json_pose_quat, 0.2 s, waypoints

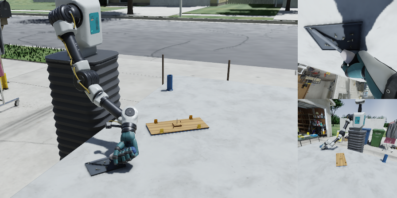R 496 -513 64, 19 -98 0, 24 4 -97, 0, tips 36 63 103, 20 36 70, 5 34 70, -9 31 64, -22 30 63. Base. Camera 1030 -1351 692, -40 84 -35, 91 42 -1
{"arm": {"position": [0.496, -0.513, 0.064], "rotation": [0.152, 0.018, 0.706, -0.691], "gripper": 0.000, "thumb": [0.036, 0.063, 0.103], "index": [0.020, 0.036, 0.070], "middle": [0.005, 0.034, 0.070], "ring": [-0.009, 0.031, 0.064], "little": [-0.022, 0.030, 0.063]}, "base": [0.000, 0.000, 0.000]}

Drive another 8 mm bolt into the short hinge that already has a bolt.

{"arm": {"position": [0.493, -0.495, 0.064], "rotation": [0.200, -0.025, 0.707, -0.678], "thumb": [0.035, 0.065, 0.102], "index": [0.021, 0.046, 0.055], "middle": [0.005, 0.044, 0.061], "ring": [-0.010, 0.044, 0.054], "little": [-0.022, 0.039, 0.046]}}
